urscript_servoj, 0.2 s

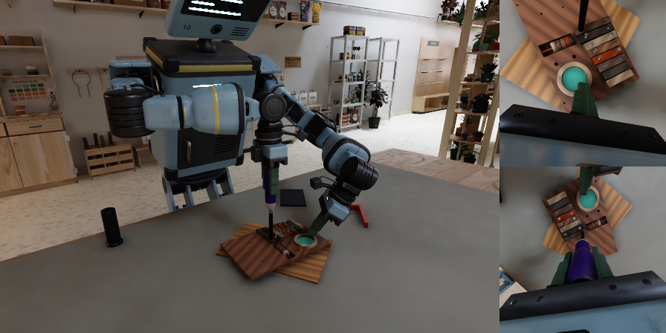R joints 105 18 -89 93 -96 89 -2, 478 -32 189, 1 1 -100, 98 -22 1, 34. L joints 79 12 -63 50 86 -89 -101, 533 73 44, -34 -41 -84, -76 64 0, 0. Torso joints 456. Base. Camera 1022 -445 472, -80 51 -31, 55 83 -3
servoj([1.8267, 0.3057, -1.5552, 1.6249, -1.6731, 1.5502, -0.0286]) # right
rq_move(176) # right
servoj([1.3711, 0.2151, -1.0930, 0.8658, 1.5065, -1.5507, -1.7558]) # left
rq_move(255) # left
set_torso([0.456])
set_base([0.000, 0.000, 0.0000])

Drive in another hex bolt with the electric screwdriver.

servoj([1.8289, 0.3028, -1.5562, 1.6199, -1.6753, 1.5520, -0.0314]) # right
rq_move(208) # right
servoj([1.3650, 0.2097, -1.1000, 0.8529, 1.4975, -1.5416, -1.7611]) # left
